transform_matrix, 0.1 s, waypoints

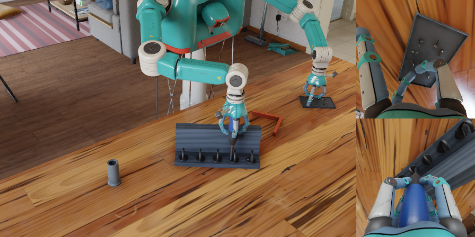R 524 -337 905, 2 1 -100, -75 66 -1, 28, tips 0 -20 123, 20 0 122, 0 21 123, -22 0 122. L 482 291 779, 0 0 -100, 95 30 0, 4, tips 0 9 111, 96 0 109, 0 -9 111, -94 0 110. Base. Camera 1241 -1269 1702, -62 57 -54, 68 73 0
right matrix: -0.664 -0.748 0.015 0.524 -0.748 0.664 0.007 -0.337 -0.016 -0.007 -1.000 0.905; gripper: 0.028; thumb: 0.000 -0.020 0.123; index: 0.020 0.000 0.122; middle: 0.000 0.021 0.123; ring: -0.022 0.000 0.122
left matrix: -0.299 0.954 -0.004 0.482 0.954 0.299 0.001 0.291 0.002 -0.003 -1.000 0.779; gripper: 0.004; thumb: 0.000 0.009 0.111; index: 0.096 0.000 0.109; middle: 0.000 -0.009 0.111; ring: -0.094 0.000 0.110
base: 0.000 0.000 0.000

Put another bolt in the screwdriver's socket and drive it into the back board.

right matrix: -0.659 -0.752 0.004 0.522 -0.752 0.659 0.007 -0.337 -0.008 0.001 -1.000 0.901; gripper: 0.013; thumb: 0.001 0.012 0.101; index: -0.021 0.001 0.087; middle: 0.003 -0.021 0.088; ring: 0.018 0.001 0.089
left matrix: -0.232 0.973 -0.004 0.482 0.973 0.232 0.002 0.292 0.003 -0.004 -1.000 0.778; gripper: 0.005; ring: -0.096 0.000 0.109
